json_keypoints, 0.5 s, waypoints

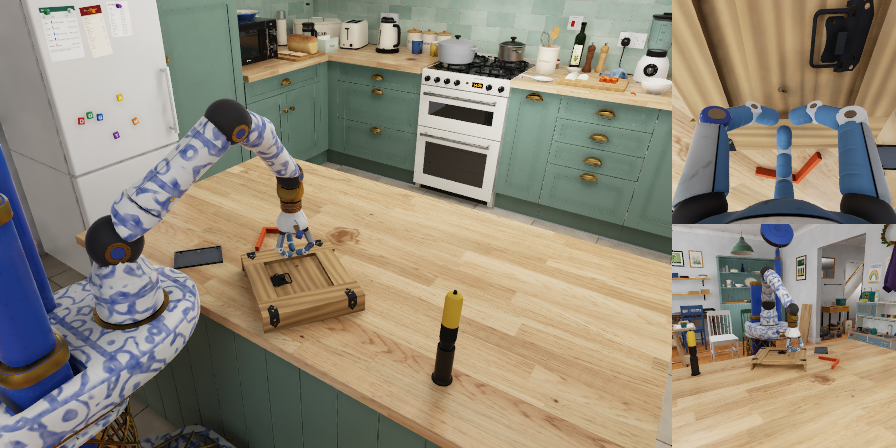R 540 -61 75, 0 0 -100, -40 92 0, 14, tips 0 -15 132, 13 7 133, -13 8 132. Base. Camera -385 -884 868, 71 51 -49, 58 -81 0
{"arm": {"points": [540.1, -61.0, 194.8, 546.6, -76.7, 74.8, 533.1, -45.9, 74.8], "thumb": [0.0, -14.8, 132.1], "index": [13.2, 7.1, 132.8], "middle": [-12.7, 7.5, 132.3]}, "base": [0.0, 0.0, 0.000]}

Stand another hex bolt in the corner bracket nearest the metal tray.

{"arm": {"points": [533.9, -60.8, 196.7, 545.8, -73.3, 76.8, 521.7, -49.3, 76.7], "thumb": [0.0, -14.9, 132.1], "index": [13.5, 7.2, 132.9], "middle": [-12.4, 7.2, 132.2]}}
